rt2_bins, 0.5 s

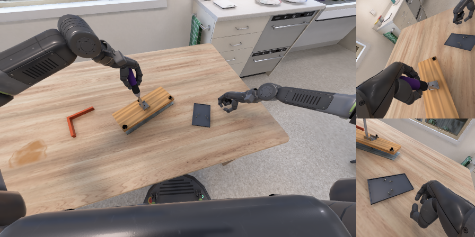R 482 -270 35, -13 28 -95, 87 49 2, 2, tips 17 35 106, 18 59 107, 6 43 74, -10 40 66, -22 39 60. L 508 157 206, -8 7 -99, -81 57 11, 23, tips 15 -26 124, 23 -65 125, 7 -64 124, -10 -43 56, -22 -42 51. Base. Head -3 53. Camera 108 -5 556, 53 -3 -85, -6 -100 0

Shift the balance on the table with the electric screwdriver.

0 128 128 128 128 128 128 252 128 128 128 128 128 128 128 128 128 128 128 128 128 128 128 128 128 129 128 128 128 234 128 128 128 128 128 128 128 128 128 128 128 128 128 128 128 128 128 128 128 128
